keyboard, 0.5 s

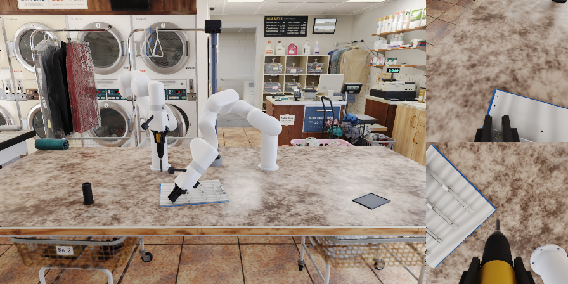R -272 380 1420, 2 100 0, -82 1 57, 35. L -178 585 1188, -64 71 -30, -43 0 90, 10. Camera 627, 0 27 96, 100 0 0

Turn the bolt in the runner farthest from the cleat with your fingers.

R> x35 L> w1
